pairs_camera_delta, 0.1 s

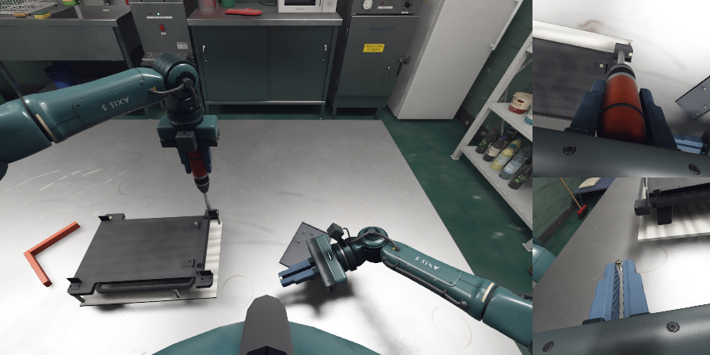R 42 222 562, -93 36 0, -26 -67 69, 6. L -154 -24 581, 0 72 70, 100 -2 2, 34. Base. Head 0 44. Camera 1385, 0 -72 -69

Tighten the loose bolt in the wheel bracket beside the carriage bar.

R: position x=+0 y=+0 z=+0 grip=-1 | L: position x=-1 y=+4 z=+3 rotation rx=-0.4 ry=+0.2 rz=+0.4 grip=-10 | base forward=+0 left=+0 turn_left=+0.0
